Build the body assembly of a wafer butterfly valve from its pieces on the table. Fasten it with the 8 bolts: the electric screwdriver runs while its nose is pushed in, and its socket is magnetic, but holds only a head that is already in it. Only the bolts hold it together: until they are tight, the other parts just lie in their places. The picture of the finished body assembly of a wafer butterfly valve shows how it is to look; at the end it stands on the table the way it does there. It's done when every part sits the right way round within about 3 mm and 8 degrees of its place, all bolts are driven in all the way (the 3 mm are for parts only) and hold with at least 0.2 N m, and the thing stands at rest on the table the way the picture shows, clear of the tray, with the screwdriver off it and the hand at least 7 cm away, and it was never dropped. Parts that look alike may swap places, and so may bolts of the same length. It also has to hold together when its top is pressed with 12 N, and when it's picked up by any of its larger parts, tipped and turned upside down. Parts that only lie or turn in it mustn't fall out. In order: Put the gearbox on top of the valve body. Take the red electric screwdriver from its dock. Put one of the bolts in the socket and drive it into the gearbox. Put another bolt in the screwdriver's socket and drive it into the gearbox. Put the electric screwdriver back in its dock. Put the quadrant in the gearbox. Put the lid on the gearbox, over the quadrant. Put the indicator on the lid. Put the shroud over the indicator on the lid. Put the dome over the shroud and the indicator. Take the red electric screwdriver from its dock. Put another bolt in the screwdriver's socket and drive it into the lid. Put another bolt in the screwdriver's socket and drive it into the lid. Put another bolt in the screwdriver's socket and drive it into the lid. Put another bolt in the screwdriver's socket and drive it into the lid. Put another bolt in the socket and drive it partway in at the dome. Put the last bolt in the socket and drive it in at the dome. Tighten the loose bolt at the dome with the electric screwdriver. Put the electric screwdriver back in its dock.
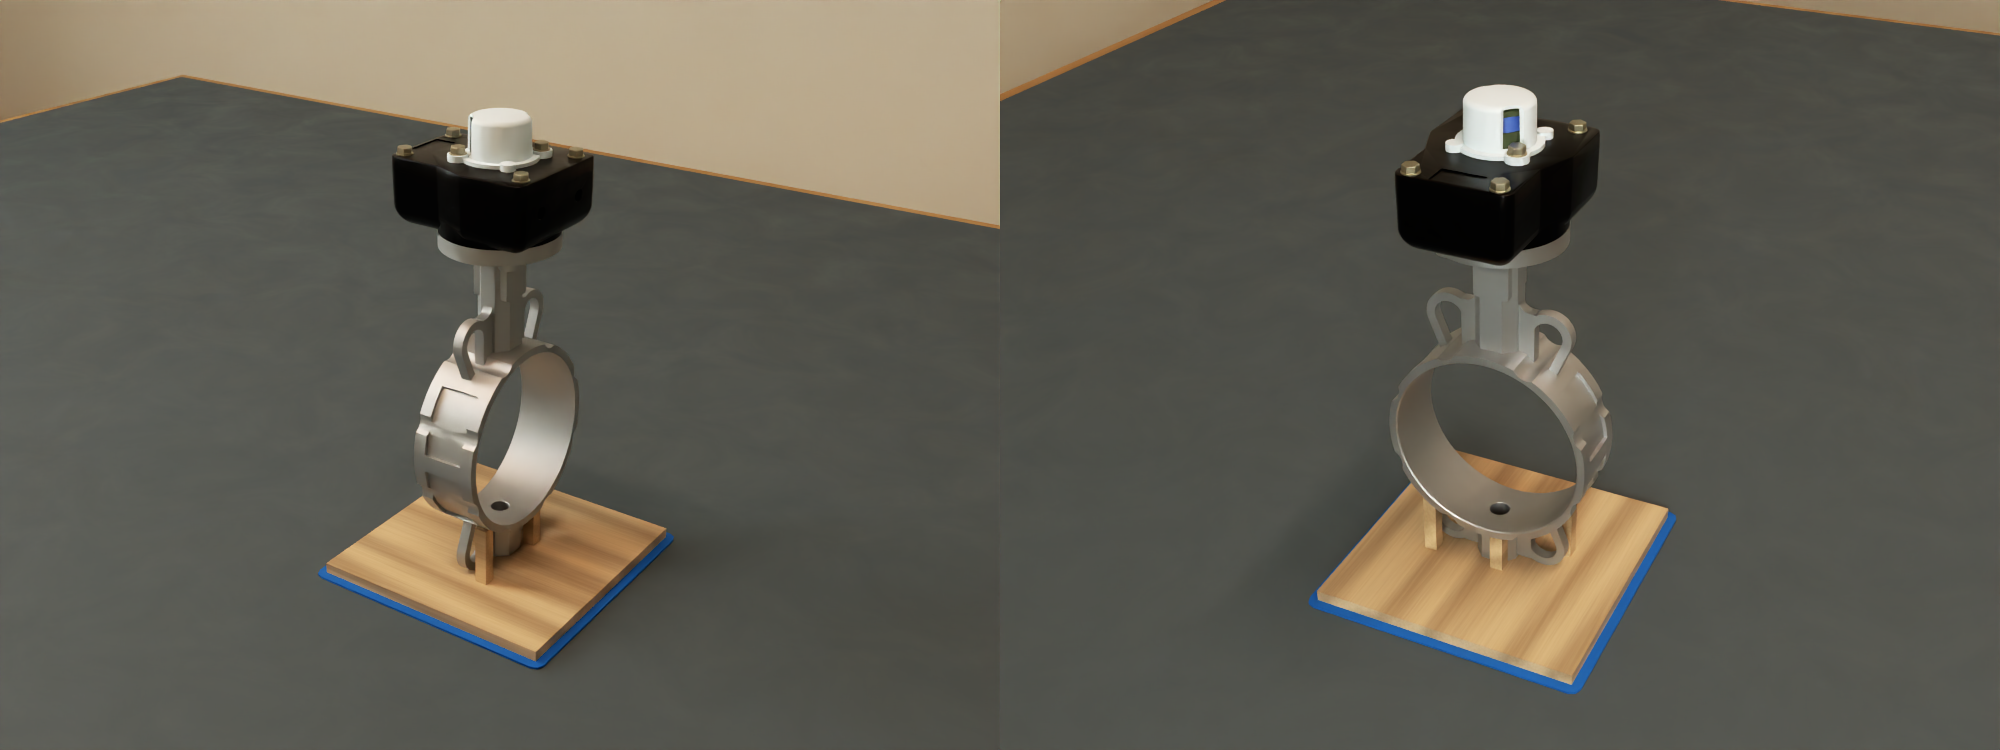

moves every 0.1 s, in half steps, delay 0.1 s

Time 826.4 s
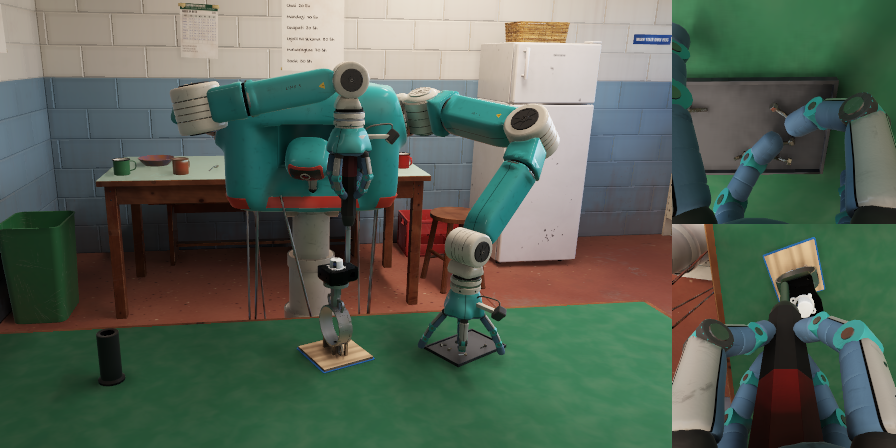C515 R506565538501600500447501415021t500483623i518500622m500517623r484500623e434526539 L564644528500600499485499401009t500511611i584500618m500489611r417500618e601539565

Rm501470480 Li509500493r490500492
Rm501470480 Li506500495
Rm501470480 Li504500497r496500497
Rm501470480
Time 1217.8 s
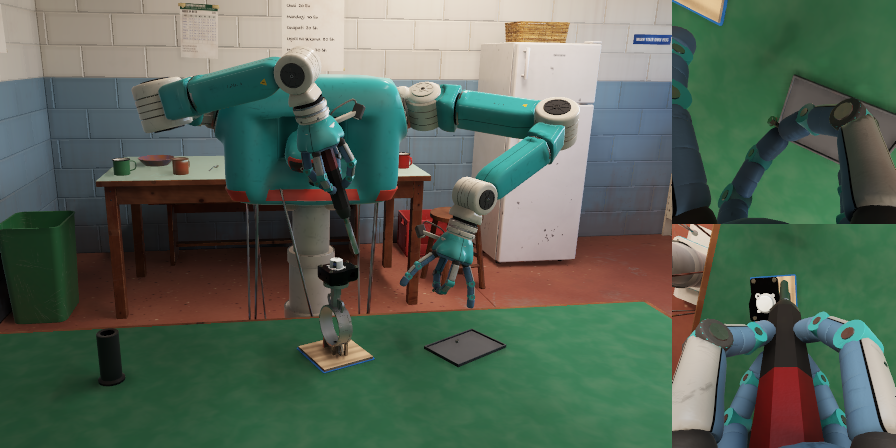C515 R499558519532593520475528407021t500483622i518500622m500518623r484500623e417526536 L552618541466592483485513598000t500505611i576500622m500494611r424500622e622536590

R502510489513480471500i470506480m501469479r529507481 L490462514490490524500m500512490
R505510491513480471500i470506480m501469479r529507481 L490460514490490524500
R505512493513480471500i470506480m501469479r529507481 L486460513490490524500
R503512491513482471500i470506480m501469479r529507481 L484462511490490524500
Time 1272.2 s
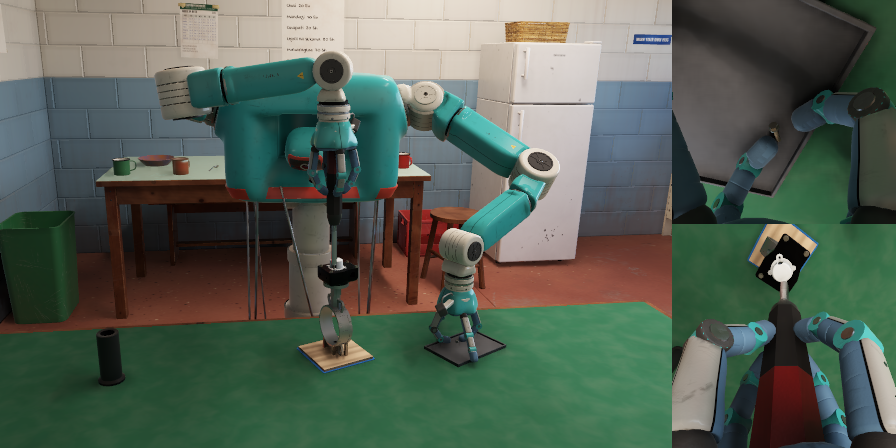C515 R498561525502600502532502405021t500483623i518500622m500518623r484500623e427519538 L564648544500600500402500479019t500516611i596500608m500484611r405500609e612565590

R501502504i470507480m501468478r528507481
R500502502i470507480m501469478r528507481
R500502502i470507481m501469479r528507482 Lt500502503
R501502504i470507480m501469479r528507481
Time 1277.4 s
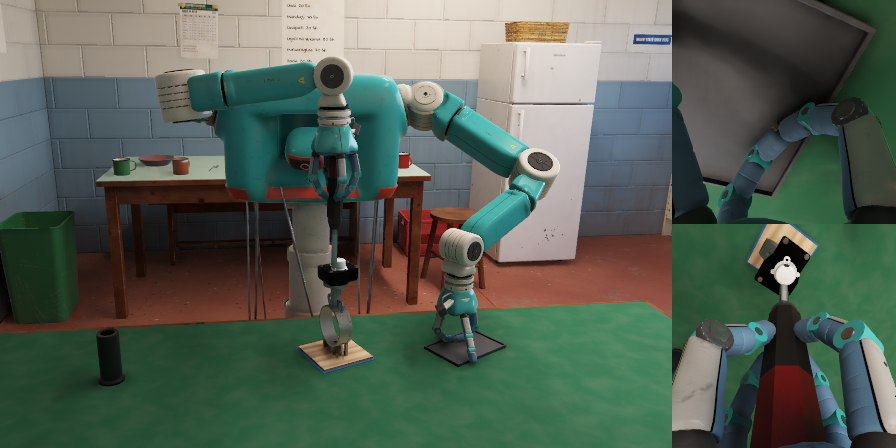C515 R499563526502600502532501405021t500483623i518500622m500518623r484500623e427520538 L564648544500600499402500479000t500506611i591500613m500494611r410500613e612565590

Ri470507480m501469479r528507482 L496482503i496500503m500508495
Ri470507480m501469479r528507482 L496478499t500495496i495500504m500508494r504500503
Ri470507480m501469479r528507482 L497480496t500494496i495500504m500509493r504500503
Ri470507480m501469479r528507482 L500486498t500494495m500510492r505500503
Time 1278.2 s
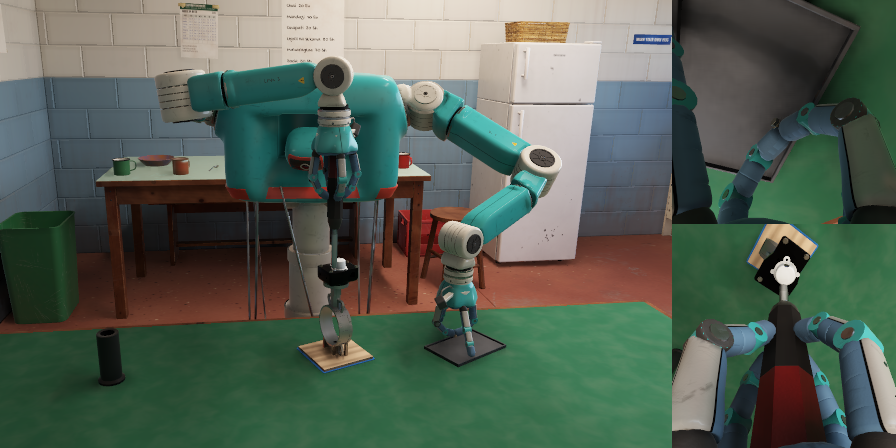C515 R499563526502600502532502405021t500483623i518500622m500518623r484500623e427520538 L563644544500600500402500478000t500505611i586500617m500495611r418500619e613563589

Ri470507480m501469479r527507482 Li501500500r504500502
Ri470507480m501469480r527507483 Li501500499r503500501
Ri470507480m501469480r527507483 Lr502500501
Ri470507480m501469480r527507483 Lt500495496m500509493r501500500
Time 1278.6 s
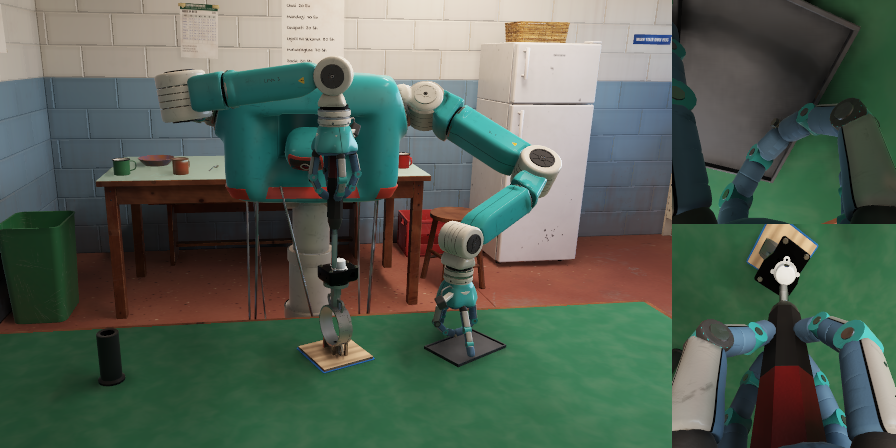C515 R499563526502600502532502405021t500483623i518500622m500518623r484500623e427520538 L563644544500600500402500478000t500505611i584500618m500495611r423500621e613563589

Ri470507480m501469479r527507483 Lt500497498i499500500m500505496r496500498
Ri470507480m501469479r527507483 Li500500499r493500497
Ri470507480m501469479r527507483 Li501500499r492500496
Ri470507480m501469480r527507483 Li503500498r493500496
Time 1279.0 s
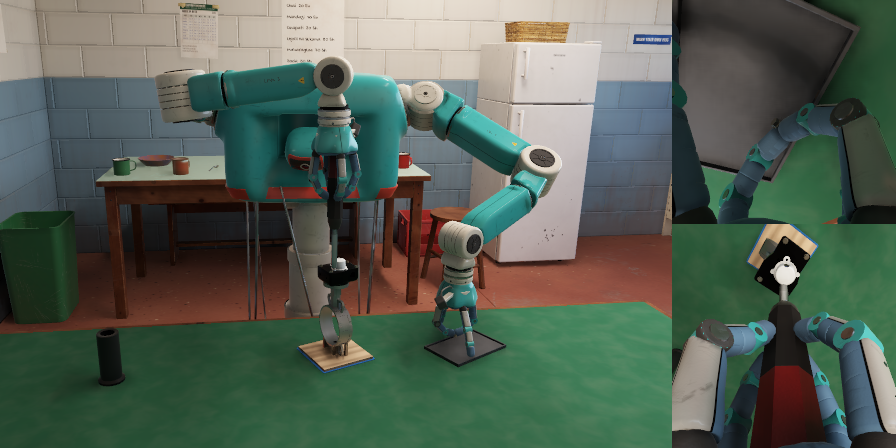C515 R499563526502600502532502405021t500483623i518500622m500518623r484500623e427520538 L563644544500600500402500478000t500505611i583500618m500495611r419500619e613563589

Ri470507480m501469480r527507483
Ri470507480m501469479r527507483 Li502500499r497500498
Ri470507480m501469479r527507483 Lr498500499
Ri470507480m501469479r527507483 Li501500499
Ri470507480m501469480r527507483 Lm500505496
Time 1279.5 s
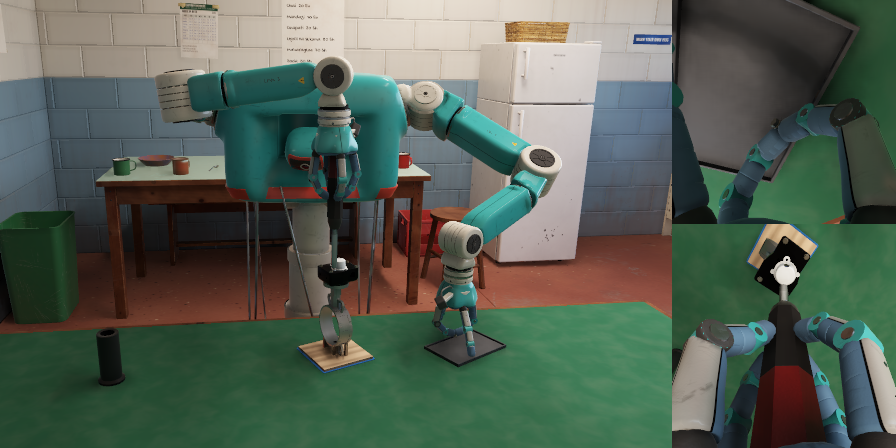C515 R499563526502600502532502405021t500483623i518500622m500518623r484500623e427520538 L563644544500600500402500478000t500505611i587500616m500496611r414500616e613563589

Ri470507480m501469480r527507483
Ri470507480m501469479r527507483
Ri470507480m501469479r527507483 Lm500506496
Ri470507480m501469479r527507483
Ri470507480m501469479r527507483 Lt500497498
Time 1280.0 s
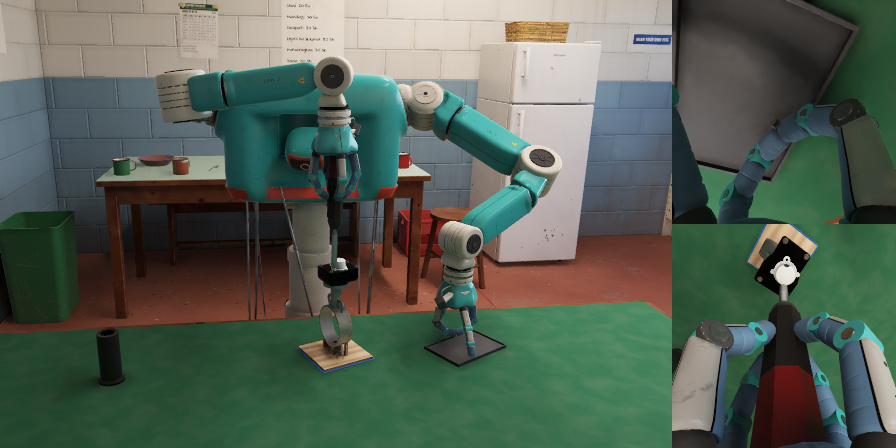C515 R499563526502600502532502405021t500483623i518500622m500518623r484500623e427520538 L563644544500600500402500478000t500504611i587500615m500496611r413500616e613563589

Ri470507480m501469479r527507483
Ri470507480m501469479r527507483
Ri470507480m501469479r527507483
Ri470507480m501469479r527507483
Ri470507480m501469479r527507483
Ri470507480m501469479r527507483 Lm500505496
Ri470507480m501469479r527507483
Rt500520488i470507480m501469479r527507483
Ri470507479m501469479r527507483
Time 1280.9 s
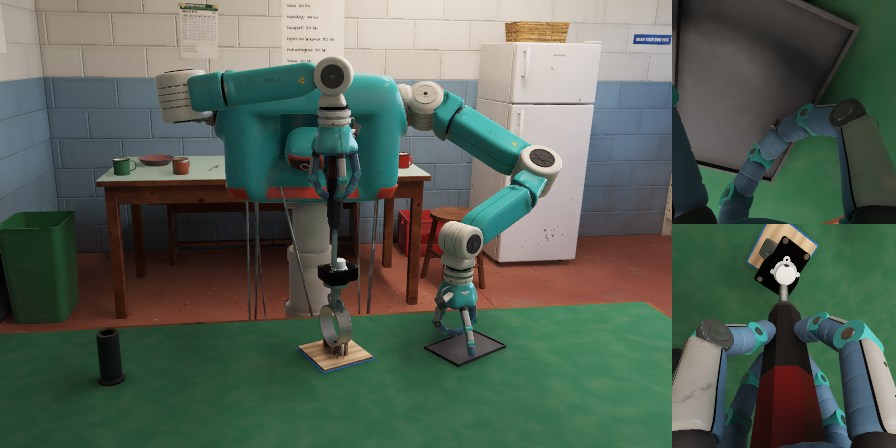C515 R499563526502600502532502405021t500483623i518500622m500518623r484500623e427520538 L563644544500600500402500478000t500505611i587500615m500496611r413500616e613563589

Ri470507479m501469479r527507483
Ri470507480m501469479r527507483 L500500502
Ri471507481m501469479r527507483 L498506502
Ri471507481m501469479r527507483 L498512500
Ri470507480m501469479r527507483 L498514500
Ri470507480m501469479r527507483 L500510500
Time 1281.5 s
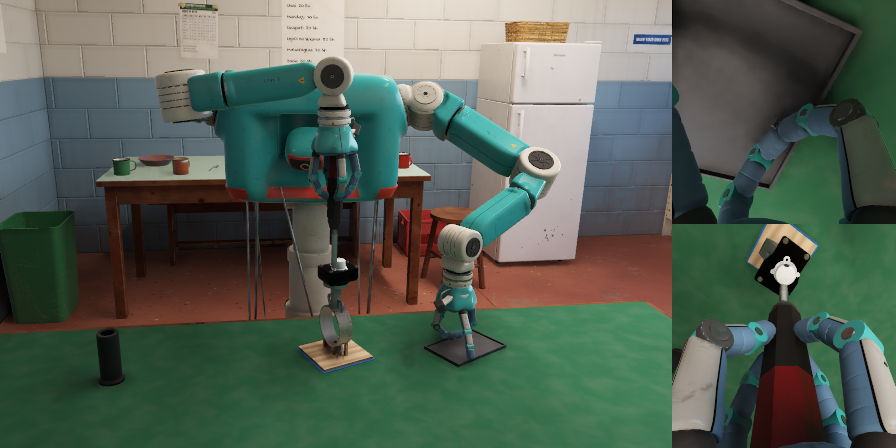C515 R499563526502600502532502405021t500483623i518500622m500518623r484500623e427520538 L563647544500600500402500478000t500504611i587500615m500496611r413500616e612564589

Ri470507480m501469479r527507483
Ri470507480m501469479r527507483 Li499500501
Ri470507480m501469479r527507483 L498500502
Ri471507480m501469479r527507483 Lt500496497m500506495
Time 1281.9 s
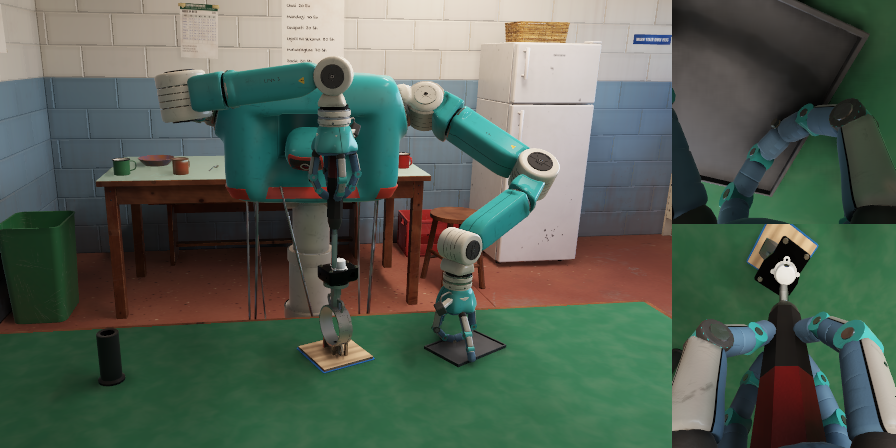C515 R499563526502600502532502405021t500483623i518500622m500518623r484500623e427520538 L563648544500600499402500478000t500504611i590500613m500496611r413500616e612565589

Ri471507480m501469479r527507483 Li497500503m500507495r501500501
Ri470507480m501469479r527507483 Li497500502
Ri470507480m501469479r527507483 Lt500498498i498500501m500504496r499500499
Ri470507480m501469479r527507483 Lt500503500i501500499m500498499r495500496
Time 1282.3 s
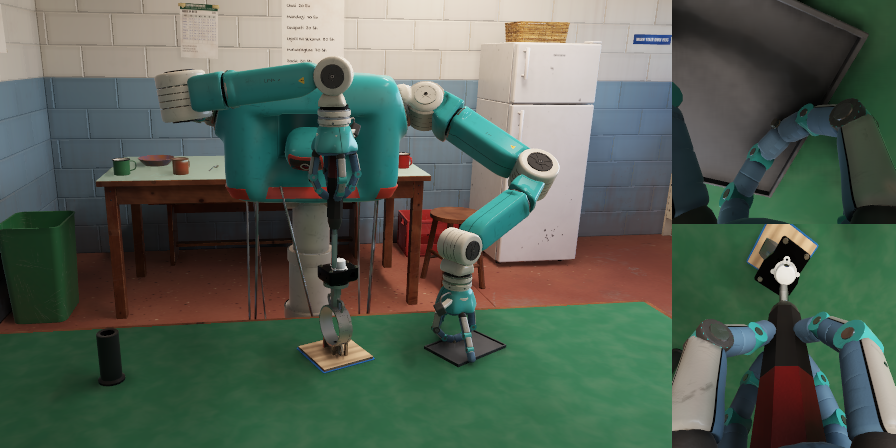C515 R499563526502600502532502405021t500483623i518500622m500518623r484500623e427520538 L563648544500600499402500478000t500505611i591500613m500496611r413500616e612565589

Ri471507480m501469479r527507483 Lt500506500i504500497m500493500
Ri471507480m501469479r527507483 Lt500506501i503500498r491500493
Ri470507480m501469479r527507483 Li504500497
Ri470507480m501469479r527507483 Li502500498
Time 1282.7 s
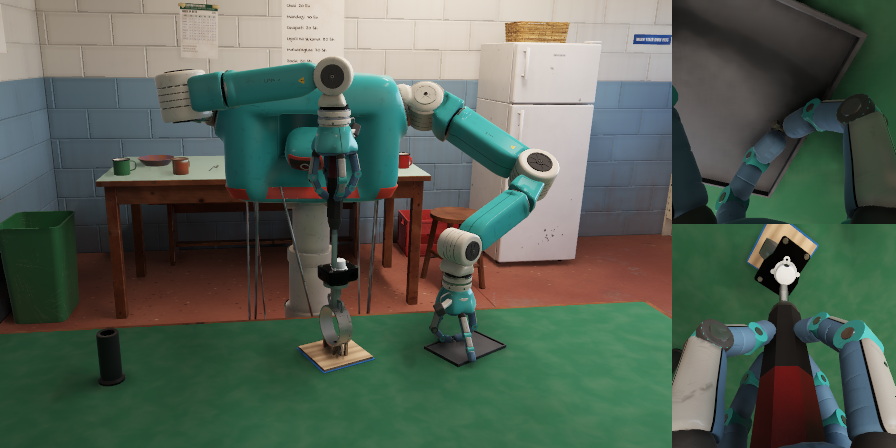C515 R499563526502600502532502405021t500483623i518500622m500518623r484500623e427520538 L563648544500600500402500478006t500510611i595500610m500491611r406500611e612565589

Ri470507480m501469479r527507483 Lt500501500
Ri471507480m501469479r527507483
Ri471507480m501469479r527507483 Li502500498
Ri470507480m501469479r527507483
Ri470507480m501469479r527507483
Ri470507480m501469479r527507483
Ri471507480m502469479r527507483
Ri471507481m502469479r527507483 L500494500i502500498
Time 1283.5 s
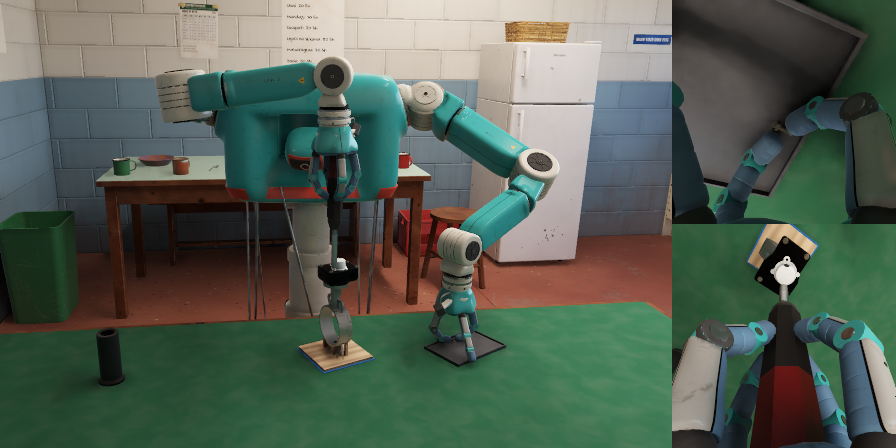C515 R499563526502600502532502405021t500483623i518500622m500518623r484500623e427520538 L563648544500600500402500478009t500511611i595500610m500489611r404500608e612565589

Ri470507480m502469479r527507483 L498482500
Ri470507480m502469479r527507483 L496474501
Ri470507480m502469479r527507483 L498480500
Ri471507481m502469479r527507483
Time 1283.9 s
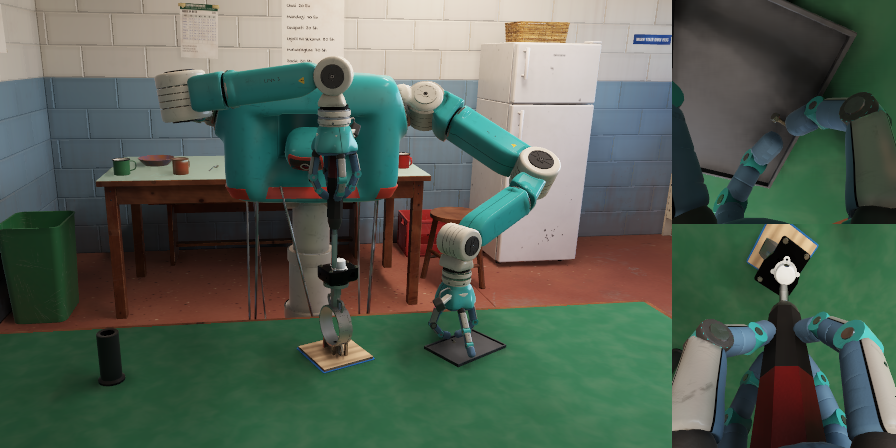C515 R499563526502600502532502405021t500483623i518500622m500518623r484500623e427520538 L562645544500600500402500478009t500511611i595500610m500489611r404500608e612564589

Ri471507481m502469479r527507483
Ri470507480m502469479r527507483
Ri470507480m502469479r527507483
Ri470507480m502469479r527507483
Ri471507481m502469479r527507483
Ri471507481m502469479r527507483
Ri470507480m502469479r527507483
Ri470507480m502469479r527507483
Ri470507480m502469479r527507483
Ri471507481m502469479r527507483
Ri471507481m502469479r527507483
Ri470507480m502469479r527507483
Ri470507480m502469479r527507483
Ri470507480m502469479r527507483
Ri471507480m502469479r527507483
Ri471507481m502469479r527507483
Ri470507480m502469479r527507483
Ri470507480m502469479r527507483
Ri470507480m502469479r527507483
Ri471507481m502469479r527507483
Ri471507481m502469479r527507483
Ri470507480m502469479r527507483
Ri470507480m502469479r527507483
Ri470507480m502469479r527507483
Ri471507480m502469479r527507483
Ri471507481m502469479r527507483
Ri470507480m502469479r527507483
Ri470507480m502469479r527507483
Ri470507480m502469479r527507483
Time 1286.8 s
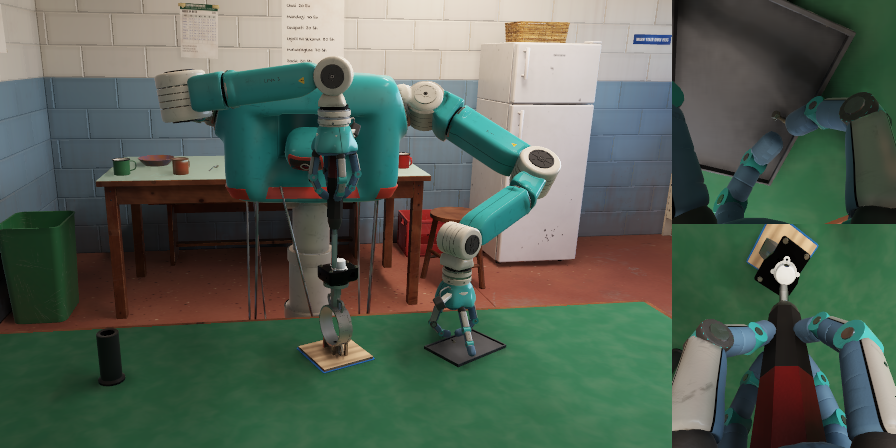C515 R499563526502600502532502405021t500483623i518500622m500518623r484500623e427520538 L562645544500600500402500478009t500511611i595500610m500489611r404500608e612564589

Ri471507481m502469479r527507484
Ri471507481m502469479r527507484
Ri470507480m502469479r527507483
Ri470507480m502469479r527507483
Ri470507480m502469479r527507483
Ri470507480m502469479r527507483
Ri470507480m502469479r527507483
Ri470507480m502469479r527507483
Ri470507480m502469479r527507483
Ri470507480m502469479r527507483
Ri470507480m502469479r527507483
Ri470507480m502469479r527507483
Ri470507480m502469479r527507483
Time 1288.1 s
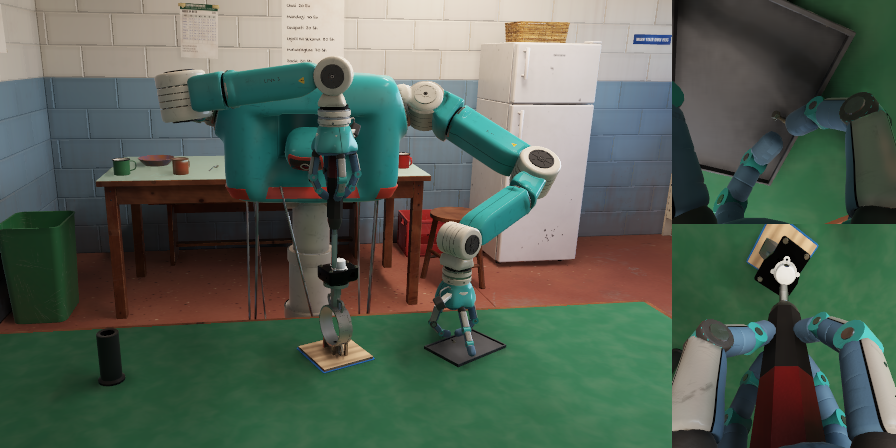C515 R499563526502600502532502405021t500483623i518500622m500518623r484500623e427520538 L562645544500600500402500478009t500511611i595500610m500489611r404500608e612564589

Ri470507480m502469479r527507483
Ri470507480m502469479r527507483
Ri470507480m502469479r527507483
Ri470507480m502469479r527507483
Ri470507480m502469479r527507483
Ri470507480m502469479r527507483
Ri470507480m502469479r527507483
Ri470507480m502469479r527507483
Ri470507480m501469479r527507483
Ri470507480m501469479r527507483
Ri470507480m501469479r527507483
Ri470507480m501469479r527507483
Ri470507480m501469479r527507483
Ri470507480m501469479r527507483
Ri470507480m501469479r527507483
Ri470507480m501469479r527507483
Ri470507480m501469479r527507483
Ri470507480m501469479r527507483
Ri470507480m501469479r527507483
Ri470507480m501469479r527507483
Ri470507480m501469479r527507483
Ri470507480m501469479r527507483
Ri470507480m501469479r527507483
Ri470507480m501469479r527507483
Ri470507480m501469479r527507483
Ri470507480m501469479r527507483
Ri470507480m501469479r527507483
Ri470507480m501469479r527507483
Ri470507480m501469479r527507483
Ri470507480m501469479r527507483
Ri470507480m501469479r527507483
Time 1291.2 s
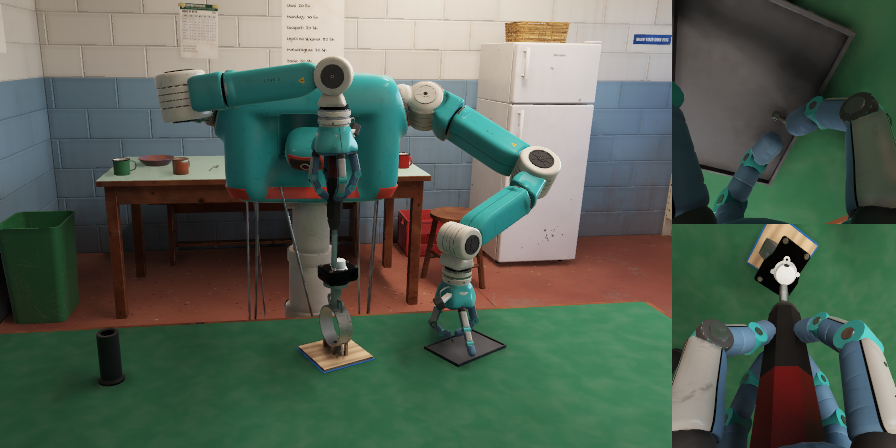C515 R499563526502600502532502405021t500483623i518500622m500518623r484500623e427520538 L562645544500600500402500478009t500511611i595500610m500489611r404500608e612564589

Ri470507480m501469479r527507483
Ri470507480m501469479r527507483
Ri470507480m501469479r527507483
Ri470507480m501469479r527507483
Ri470507480m501469479r527507483
Ri470507480m501469479r527507483
Ri470507480m501469479r527507483
Ri470507480m501469479r527507483
Ri470507481m501469479r527507483
Ri470507481m501469479r527507483
Ri470507480m501469479r527507483
Ri470507480m501469479r527507483
Ri470507480m501469479r527507483
Ri470507480m501469479r527507483
Ri470507480m501469479r527507483
Ri470507480m501469479r527507483
Ri470507480m501469479r527507483
Ri470507480m501469479r527507483
Ri470507480m501469479r527507483
Ri470507480m501469479r527507483
Ri470507480m501469479r527507483
Ri470507480m501469479r527507483
Ri470507480m501469479r527507483
Ri470507480m501469479r527507483
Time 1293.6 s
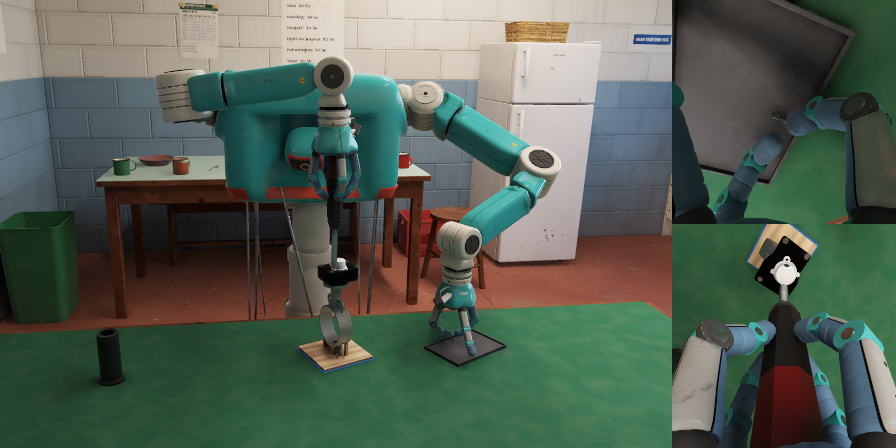C515 R499563526502600502532502405021t500483623i518500622m500518623r484500623e427520538 L562645544500600500402500478009t500511611i595500610m500489611r404500608e612564589

Ri470507480m501469479r527507483
Ri470507480m501469479r527507483
Ri470507480m501469479r527507483
Ri470507480m501469479r527507483
Ri470507480m501469479r527507483
Ri470507480m501469479r527507483
Ri470507480m501469479r527507483
Ri470507480m501469479r527507483
Ri470507480m501469479r527507483
Ri470507480m501469479r527507483
Ri470507480m501469479r527507483
Ri470507480m501469479r527507483
Ri470507480m501469479r527507483
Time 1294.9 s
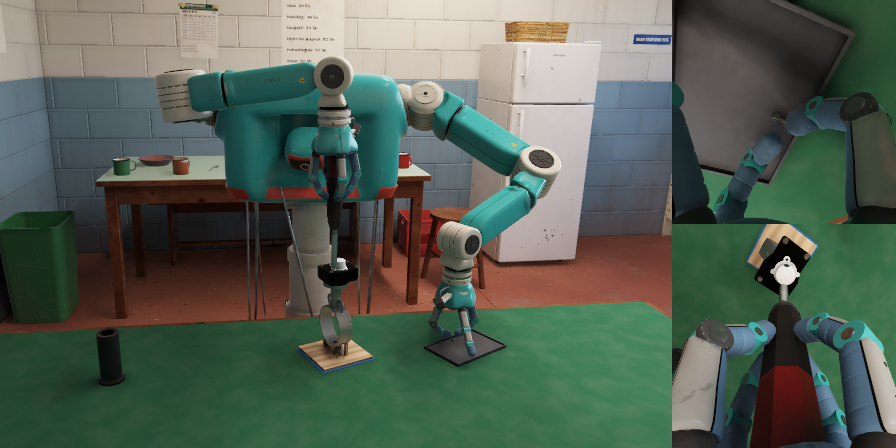C515 R499563526502600502532502405021t500483623i518500622m500518623r484500623e427520538 L562645544500600500402500478009t500511611i595500610m500489611r404500608e612564589

Ri470507480m501469479r527507483
Ri470507480m501469479r527507483
Ri470507481m501469479r527507483
Ri470507481m501469479r527507483
Ri470507480m501469479r527507483
Ri470507480m501469479r527507483
Ri470507480m501469479r527507483
Ri470507481m501469479r527507483
Ri470507481m501469479r527507483
Ri470507481m501469480r527507483
Ri470507481m501469480r527507483
Ri470507480m501469479r527507483
Ri470507481m501469479r527507483
Ri470507481m501469479r527507483
Ri470507481m501469480r527507483
Ri470507481m501469480r527507483
Ri470507480m501469479r527507482
Ri470507481m501469479r527507483
Ri470507481m501469479r527507483
Ri470507480m501469479r527507483
Ri470507480m501469479r527507483
Ri470507480m501469479r527507483
Ri470507480m501469479r527507483
Ri470507480m501469479r527507483
Ri470507481m501469480r527507483
Ri470507481m501469480r527507483
Ri470507480m501469479r527507483
Ri470507480m501469479r527507483
Ri470507480m501469479r527507483
Ri470507480m501469479r527507483
Ri470507481m501469480r527507483
Ri470507481m501469480r527507483
Ri470507480m501469479r527507483
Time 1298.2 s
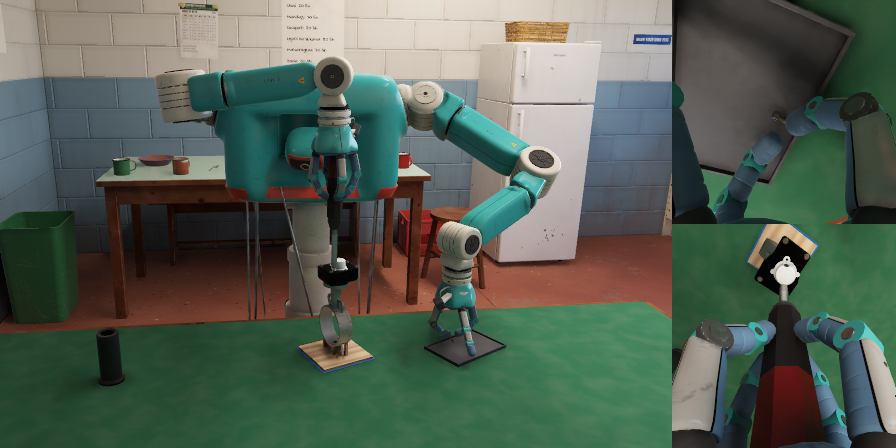C515 R499563526502600502532502405021t500483623i518500622m500518623r484500623e427520538 L562645544500600500402500478009t500511611i595500610m500489611r404500608e612564589

Ri470507480m501469479r527507483
Ri470507480m501469479r527507483
Ri470507480m501469479r527507483
Ri470507481m501469480r527507483
Ri470507481m501469480r527507483
Ri470507480m501469479r527507483
Ri470507480m501469479r527507483
Ri470507480m501469479r527507483
Ri470507481m501469479r527507483
Ri470507481m501469479r527507483
Ri470507480m501469479r527507483
Ri470507480m501469479r527507483
Ri470507480m501469479r527507483
Ri470507481m501469480r527507483
Ri470507481m501469480r527507483
Ri470507480m501469479r527507483
Ri470507480m501469479r527507483 Lt500501500m500499500
Ri470507480m501469479r527507483 L503502504500504500500t500504500m500496500
Ri470507481m501469479r527507483 L509512506500510500500
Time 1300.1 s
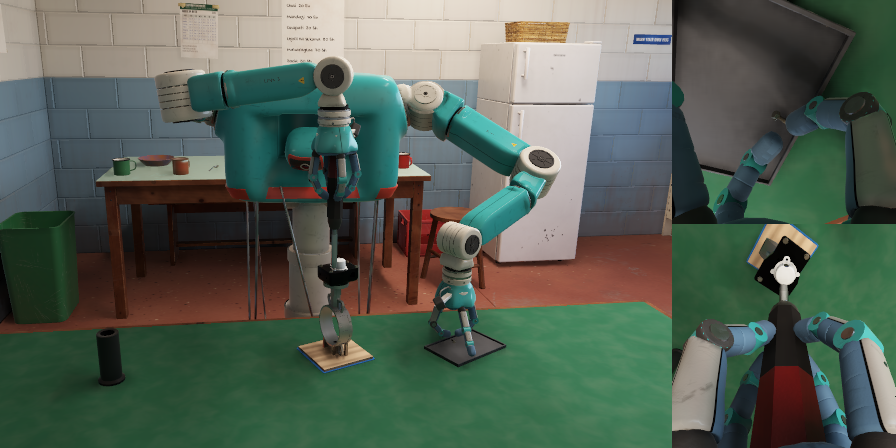C515 R499563526502600502532502405021t500483623i518500622m500518623r484500623e427520538 L562645544500600500402500479010t500512611i595500610m500489611r404500608e612564589

Ri470507481m501469479r527507483 L512518508500510500500
Ri470507480m501469479r527507483 L507516505
Ri470507480m501469479r527507483 L500508502
Ri470507480m501469479r527507483
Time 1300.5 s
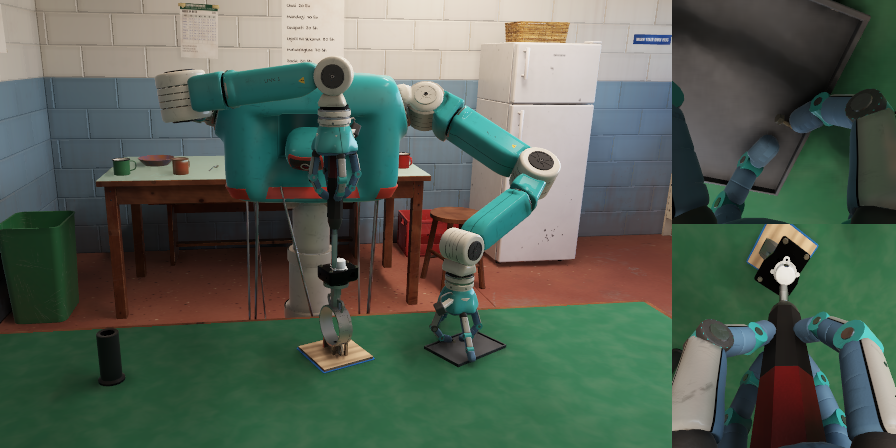C515 R499563526502600502532502405021t500483623i518500622m500518623r484500623e427520538 L564648544500600500401500484016t500514611i595500610m500485611r404500608e612565590

Ri470507481m501469480r527507483 L500502502
Ri470507481m501469480r527507483
Ri470507480m501469479r527507483 Lt500502501m500499501
Ri470507480m501469479r527507483
Ri470507480m501469479r527507483 Lt500502502
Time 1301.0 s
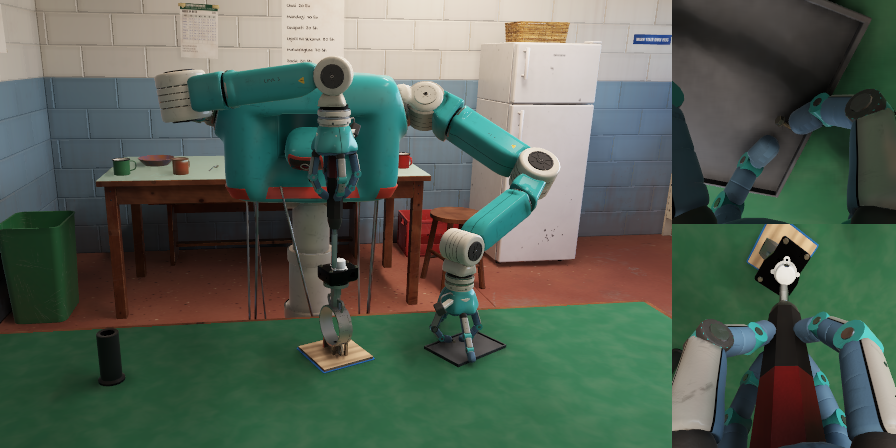C515 R499563526502600502532501405021t500483623i518500622m500518623r484500623e427520538 L564648544500600499401500484016t500514610i595500610m500486611r404500608e612565590

Ri470507481m501469480r527507483 Lt500502502m500498501
Ri470507481m501469480r527507483
Ri470507480m501469479r527507483 Lt500503502
Ri470507480m501469479r527507483
Ri470507480m501469479r527507483 Lm500498502
Ri470507481m501469480r527507483
Ri470507481m501469480r527507483
Ri470507480m501469479r527507483 Lt500503503
Ri470507480m501469479r527507483
Ri470507480m501469479r527507483 Lm500497502
Ri470507481m501469480r527507483 Lt500504503
Ri470507481m501469480r527507483
Ri470507481m501469479r527507483
Ri470507480m501469479r527507483 Lt500498501i501500499m500503501
Ri470507480m501469479r527507483 Lt500496500m500504500
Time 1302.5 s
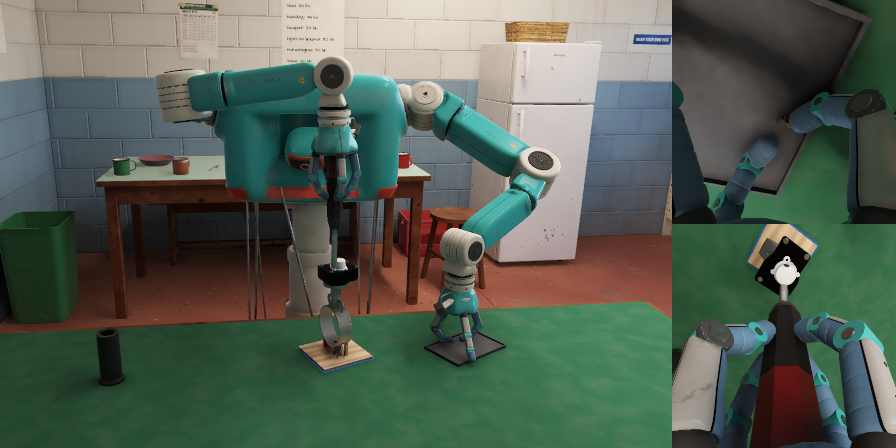C515 R499563526502600502532501405021t500483623i518500622m500518623r484500623e427520538 L564648544500600499401500484017t500515611i595500610m500485611r404500608e612565590

Ri470507481m501469480r527507483 Lt500495500m500505500
Ri470507481m501469479r527507483 Lt500495500m500505500
Ri470507481m501469479r527507483 Lt500496500m500504500
Ri470507480m501469479r527507483 Lt500496501m500504501
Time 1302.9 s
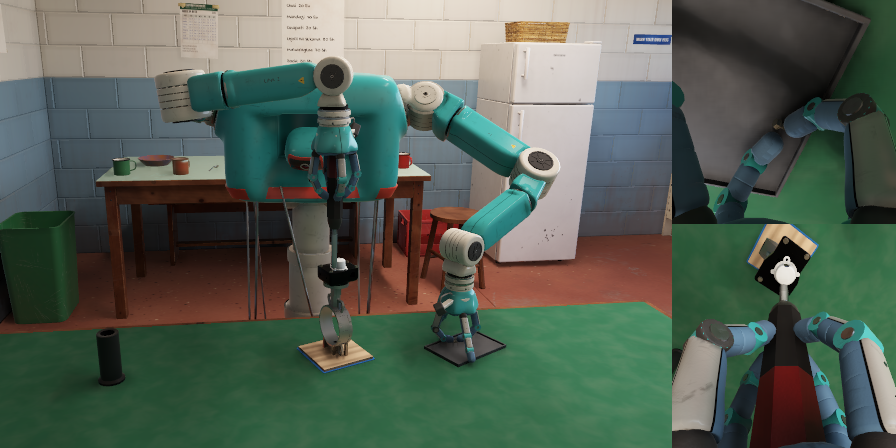C515 R499563526502600502532501405021t500483623i518500622m500518623r484500623e427520538 L564648544500600499401500484006t500509611i595500610m500490611r404500608e612565590

Ri470507480m501469479r527507483 Lt500496501m500504501
Ri470507481m501469480r527507483 Lt500496501m500504501
Ri470507481m501469479r527507483 Lt500501500m500500501
Ri470507481m501469479r527507483 Lt500498498i501500499m500504497r501500501
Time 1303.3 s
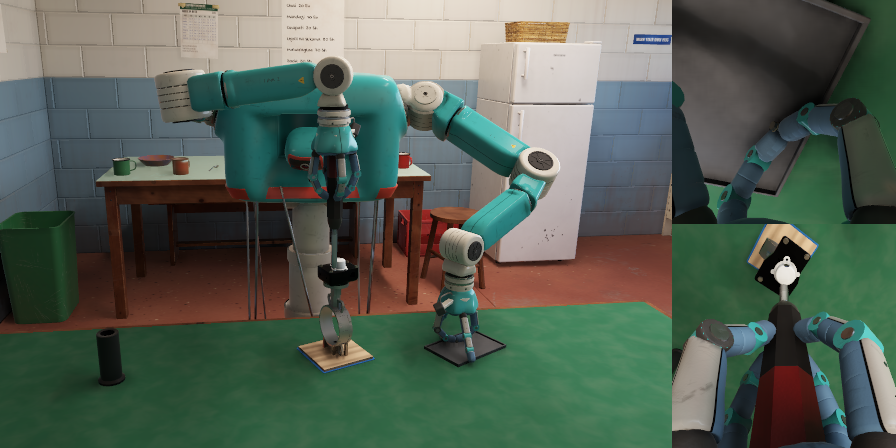C515 R499563526502600502532501405021t500483623i518500622m500518623r484500623e427520538 L564648544500600499401500484000t500505611i595500610m500493611r404500608e612565590

Ri470507480m501469479r527507483 Lt500498497i499500501m500505496r503500502
Ri470507480m501469479r527507483 Lt500496498i498500501r504500503
Ri470507481m501469479r527507483 Li498500502r503500503
Ri470507481m501469479r527507483 Lr505500504
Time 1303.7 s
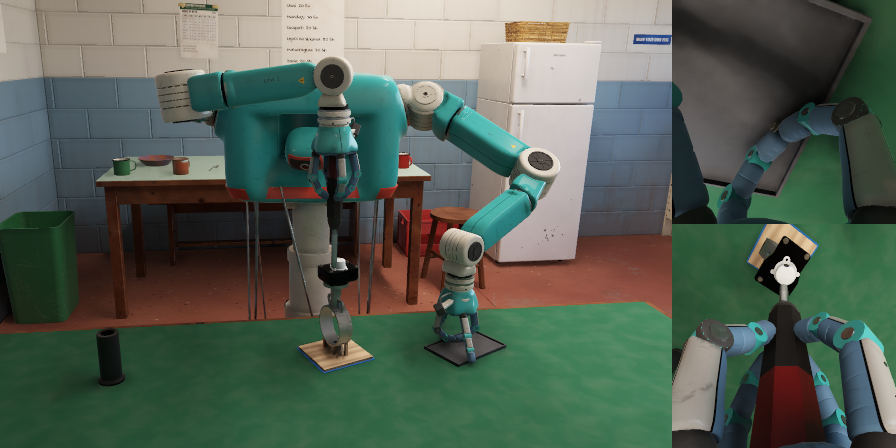C515 R499563526502600502532501405021t500483623i518500622m500518623r484500623e427520538 L564649544500600499401500484000t500505610i594500611m500494610r407500611e612565590

Ri470507481m501469479r527507483 L500498502i495500504
Ri470507480m501469479r527507483 L498492502i497500502
Ri470507480m501469479r527507483 L498484502m500505497
Ri470507481m501469479r527507483 L496480503i497500502m500506496r502500501
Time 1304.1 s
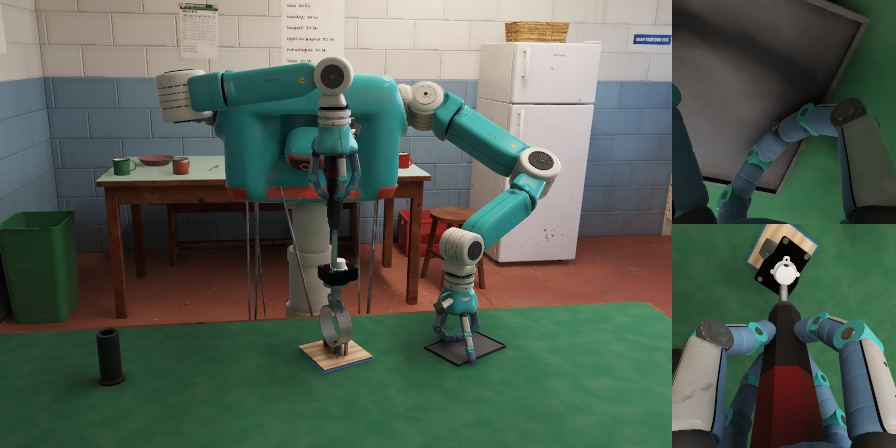C515 R499563526502600502532502405021t500483623i518500622m500518623r484500623e427520538 L564647545500600500401500484000t500505610i592500612m500494611r411500614e613564590

Ri470507481m501469479r527507483 L496480501t500496497i495500504m500507495r503500502
Ri470507481m501469479r527507483 L496486501i495500504m500508495r504500502
Ri470507480m501469479r527507483 L498492500t500495496i494500504m500509494r504500503
Ri470507480m501469479r527507483 Lm500510493r505500503
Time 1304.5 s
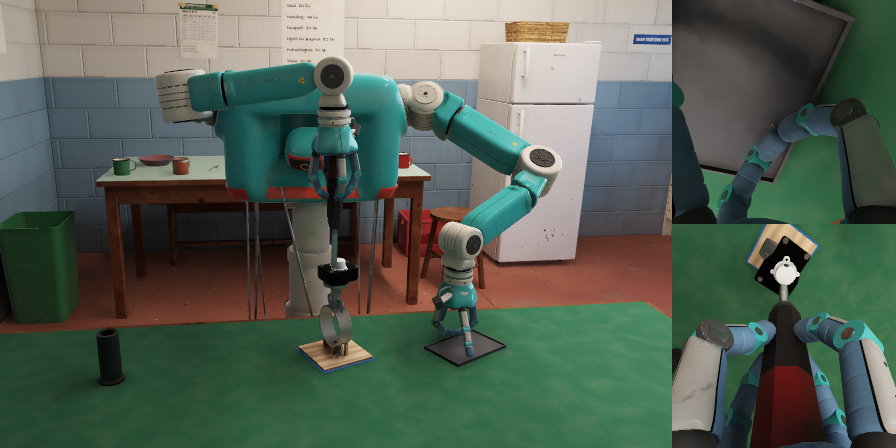C515 R499563526502600502532502405021t500483623i518500622m500518623r484500623e427520538 L563645545500600500401500484000t500505611i588500615m500494611r414500616e613563589

Ri470507481m501469479r527507483 Lt500494495i496500502m500510492r505500503
Ri470507481m501469479r527507483 Lt500493495i495500503m500511492
Ri470507481m501469479r527507483 Lt500493494i494500503m500511491r504500502
Ri470507480m501469479r527507483 Lt500495496m500508494
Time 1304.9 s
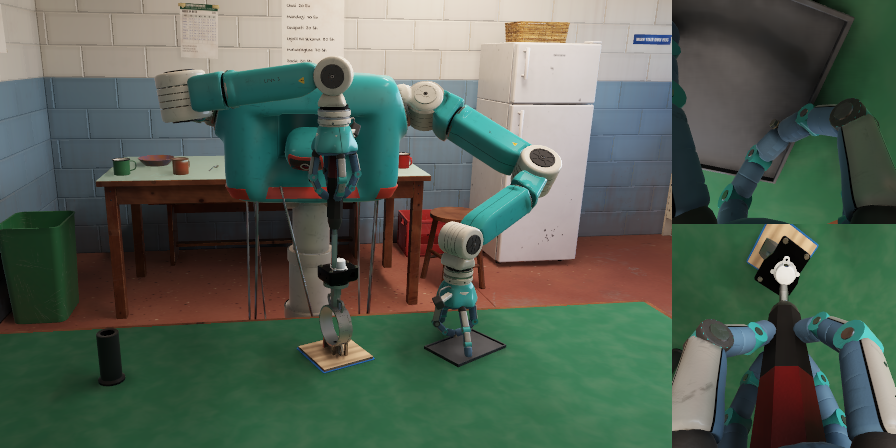C515 R499563526502600502532502405021t500483623i518500622m500518623r484500623e427520538 L563645545500600500401500484000t500504611i582500618m500494611r419500619e613563589

Ri470507480m501469479r527507483 Lt500497498i499500500m500505496r499500500
Ri470507481m501469479r527507483 Li504500498r496500498
Ri470507481m501469479r527507483 Li506500497r494500497
Ri470507481m501469479r527507483 Li506500497r495500497
Ri470507481m501469479r527507483 Li504500497
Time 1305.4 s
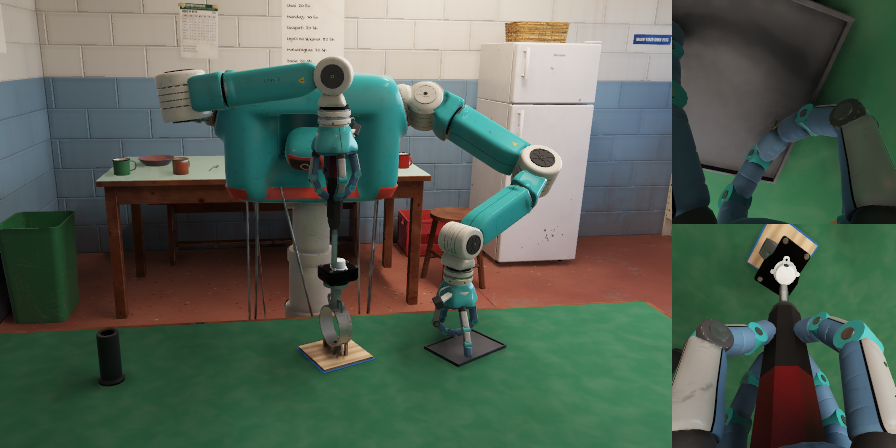C515 R499563526502600502532502405021t500483623i518500622m500518623r484500623e427520538 L563645545500600500401500484000t500504611i582500618m500495611r417500618e613563589

Ri470507480m501469479r527507483 Li503500498r498500498
Ri470507480m501469479r527507483
Ri470507481m501469479r527507483 Lr499500499
Ri470507481m501469479r527507483
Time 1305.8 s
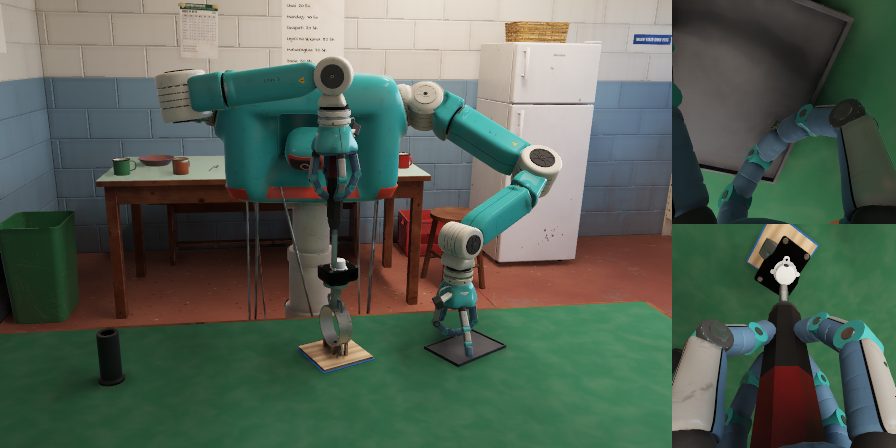C515 R499563526502600502532502405021t500483623i518500622m500518623r484500623e427520538 L563645545500600500401500484000t500504610i587500616m500495611r414500616e613563589

Ri470507481m501469479r527507483
Ri470507481m501469479r527507483
Ri470507481m501469479r527507483
Ri470507481m501469479r527507483
Ri470507481m501469479r527507483
Ri470507481m501469479r527507483
Ri470507481m501469479r527507483
Ri470507480m501469479r527507483
Ri470507480m501469479r527507483
Ri470507481m501469479r527507483
Ri470507481m501469479r527507483
Ri470507481m501469479r527507483
Ri470507481m501469479r527507483
Ri470507481m501469479r527507483
Ri470507481m501469479r527507483
Ri470507481m501469479r527507483
Ri470507481m501469479r527507483 Lm500505497
Ri470507481m501469479r527507483
Ri470507481m501469479r527507483
Ri470507481m501469479r527507483
Ri470507480m501469479r527507483 Lt500497498
Ri470507480m501469479r527507483
Ri470507481m501469479r527507483
Ri470507481m501469479r527507483
Ri470507481m501469479r527507483
Ri470507481m501469479r527507483
Ri470507481m501469479r527507483
Ri470507481m501469479r527507483
Ri470507481m501469479r527507483
Ri470507481m501469479r527507483
Ri470507481m501469479r527507483
Ri470507481m501469479r527507483
Ri470507481m501469479r527507483
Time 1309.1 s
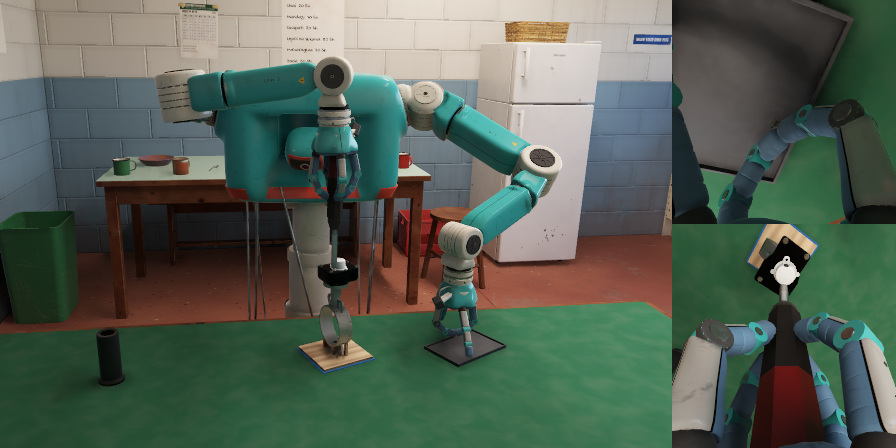C515 R499563526502600502532502405021t500483623i518500622m500518623r484500623e427520538 L563645545500600500401500484000t500504611i587500615m500495611r413500616e613563589

Ri470507481m501469479r527507483
Ri470507481m501469479r527507483 Lm500506496
Ri470507480m501469479r527507483 Lt500496497i498500501m500507495r502500501
Ri470507480m501469479r527507483 Lt500495496i497500502m500508494r503500502
Ri470507481m501469479r527507483 Li496500502m500509494r504500502
Ri470507481m501469479r527507483 Lt500494496i496500503m500509493r504500502
Ri470507481m501469479r527507483 Lt500493495i496500503m500510492r504500502
Ri470507481m501469479r527507483 Li496500502m500511492r503500502
Ri470507481m501469479r527507483 Lt500496497i498500501m500507495
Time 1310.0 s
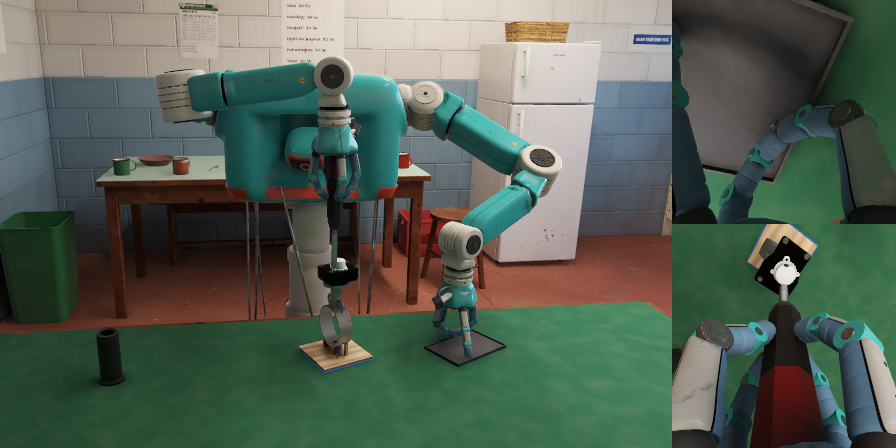C515 R499563526502600502532502405021t500483623i518500622m500518623r484500623e427520538 L563645545500600500401500484000t500504611i582500619m500495611r418500618e613563589

Ri470507481m501469479r527507483 Li501500499m500506496r498500500
Ri470507481m501469479r527507483 Li505500497r496500498
Ri470507481m501469479r527507483 Li505500497r495500497
Ri470507481m501469479r527507483 Li505500497
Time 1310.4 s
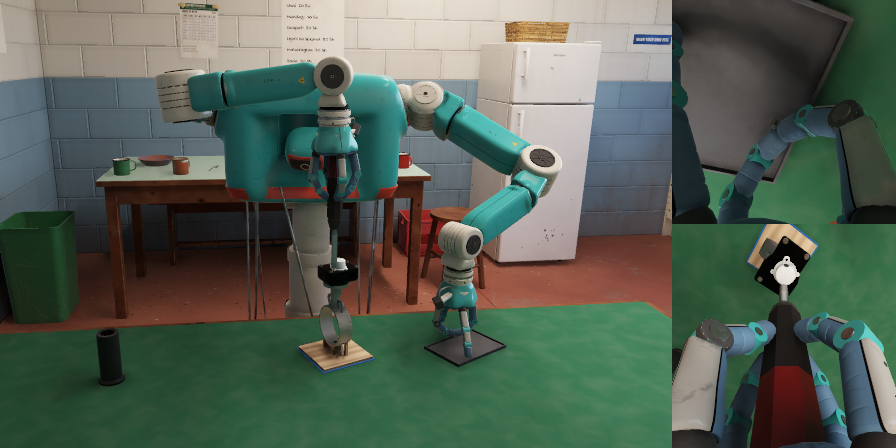C515 R499563526502600502532502405021t500483623i518500622m500518623r484500623e427520538 L563645545500600500401500484000t500504611i583500618m500495611r416500618e613563589

Ri470507481m501469479r527507483 Lr497500498
Ri470507481m501469479r527507483
Ri470507480m501469479r527507483
Ri470507480m501469479r527507483 L503500491
Ri470507481m501469479r527507483 L507506481
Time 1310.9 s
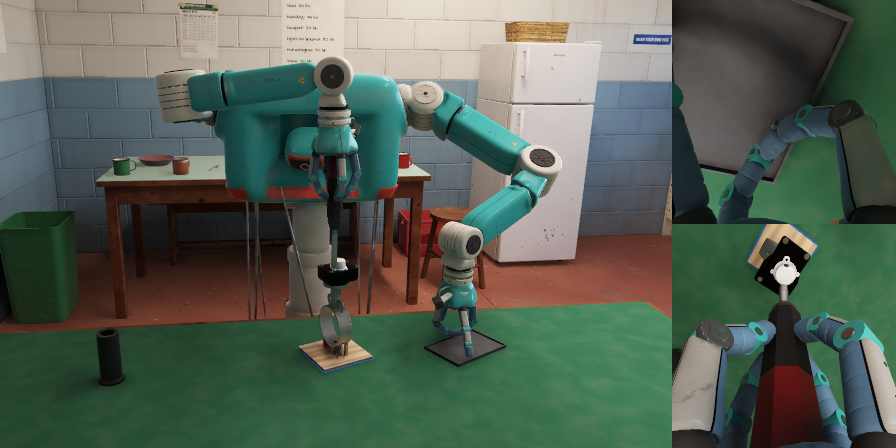C515 R499563526502600502532502405021t500483623i518500622m500518623r484500623e427520538 L563645544500600500401500484000t500504611i586500616m500495611r413500616e613563589

Ri470507481m501469479r527507483 L507510483
Ri470507481m501469479r527507483 L505510491
Ri470507480m501469479r527507483 L502506498m500507495r501500500
Ri470507480m501469479r527507483 Lt500495496i498500501m500508494r502500501
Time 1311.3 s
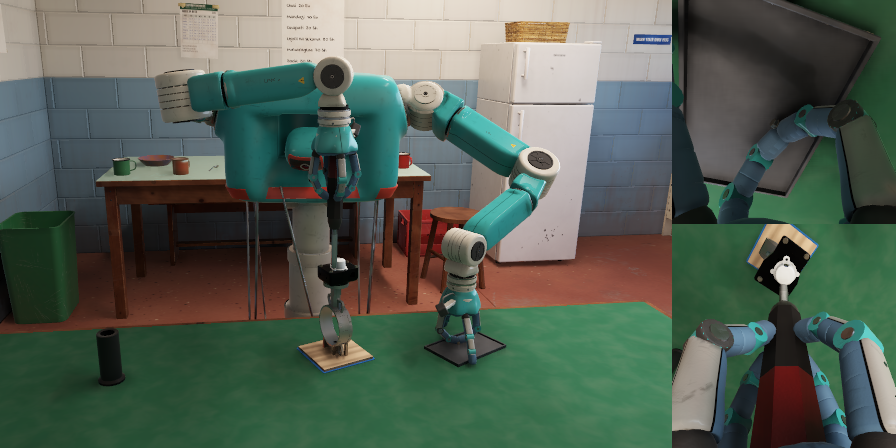C515 R499563526502600502532502405021t500483623i518500622m500518623r484500623e427520538 L564648541500600500401500484000t500504611i586500616m500495611r413500616e612564588

Ri470507481m501469479r527507483 L500498502i497500502r503500502
Ri470507481m501469479r527507483 Lt500496497i498500501m500506496r501500501
Ri470507481m501469479r527507483 Li501500500r499500500
Ri470507480m501469479r527507483
Ri470507480m501469479r527507483 Li501500499r499500499
Ri470507480m501469479r527507483 Li501500499r498500499
Ri470507481m501469479r527507483 Li502500499r499500499
